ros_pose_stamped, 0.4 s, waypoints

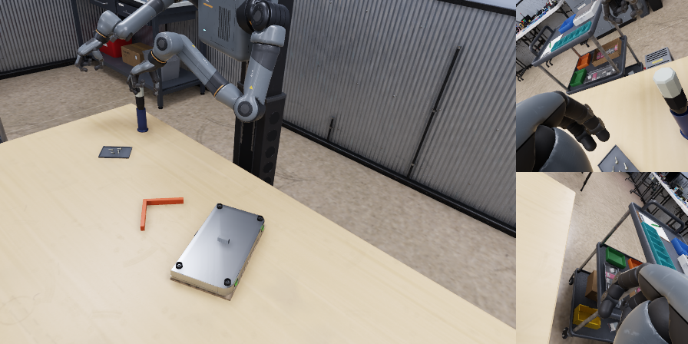R 449 -470 209, 0 0 -100, 97 -24 0, 15, tips 17 25 107, 26 68 109, 6 43 75, -13 41 67. L 375 -93 248, -1 0 -100, -66 75 1, 54, tips 17 -11 124, 27 -82 125, 6 -82 125, -13 -41 66. Base. Camera 923 1168 848, -55 -60 -57, -77 63 9
right_pose: {position: {x: 0.4489, y: -0.4702, z: 0.2092}, orientation: {x: 0.788, y: 0.615, z: -0.001, w: 0.000}}
right_gripper: {position: 0.0147}
right_thumb: {thumb_x: 0.0173, thumb_y: 0.0245, thumb_z: 0.1074}
right_index: {index_x: 0.0259, index_y: 0.0681, index_z: 0.1092}
right_middle: {middle_x: 0.0056, middle_y: 0.0435, middle_z: 0.0749}
right_ring: {ring_x: -0.0131, ring_y: 0.0406, ring_z: 0.0668}
left_pose: {position: {x: 0.3754, y: -0.0926, z: 0.2485}, orientation: {x: 0.353, y: -0.935, z: -0.003, w: 0.002}}
left_gripper: {position: 0.0542}
left_thumb: {thumb_x: 0.0170, thumb_y: -0.0114, thumb_z: 0.1236}
left_index: {index_x: 0.0267, index_y: -0.0819, index_z: 0.1250}
left_middle: {middle_x: 0.0056, middle_y: -0.0823, middle_z: 0.1245}
left_ring: {ring_x: -0.0131, ring_y: -0.0406, ring_z: 0.0664}
base: {forward: 0.0000, left: 0.0000, turn_left: 0.000}

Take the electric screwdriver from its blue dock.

right_pose: {position: {x: 0.4490, y: -0.4703, z: 0.2090}, orientation: {x: 0.788, y: 0.615, z: -0.001, w: 0.000}}
right_gripper: {position: 0.0148}
right_thumb: {thumb_x: 0.0172, thumb_y: 0.0243, thumb_z: 0.1075}
right_index: {index_x: 0.0256, index_y: 0.0681, index_z: 0.1091}
right_middle: {middle_x: 0.0056, middle_y: 0.0435, middle_z: 0.0750}
right_ring: {ring_x: -0.0132, ring_y: 0.0406, ring_z: 0.0667}
left_pose: {position: {x: 0.3408, y: -0.2231, z: 0.2480}, orientation: {x: 0.116, y: -0.993, z: -0.004, w: 0.006}}
left_thumb: {thumb_x: 0.0171, thumb_y: -0.0113, thumb_z: 0.1236}
left_index: {index_x: 0.0268, index_y: -0.0821, index_z: 0.1250}
left_middle: {middle_x: 0.0056, middle_y: -0.0825, middle_z: 0.1245}
left_ring: {ring_x: -0.0133, ring_y: -0.0406, ring_z: 0.0665}
